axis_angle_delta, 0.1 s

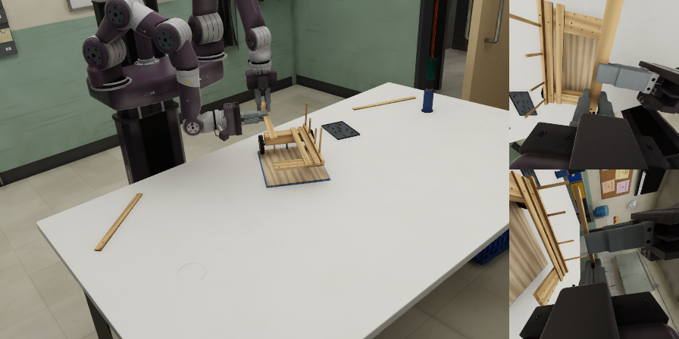R 415 143 221, 53 85 -1, 0 1 100, 5. L 377 176 230, 1 0 -100, -53 -85 0, 18. Base. Camera 1555 -736 794, -72 52 -47, 62 78 -8

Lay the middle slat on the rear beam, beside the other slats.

right position: 0.0 0.0 0.0; rotation: 0.70 0.69 -0.18 0.3; gripper: 0.4
left position: 0.0 0.0 -0.1; rotation: -0.07 -0.85 -0.52 0.1; gripper: 4.0
base: 0.0 0.0 0.0
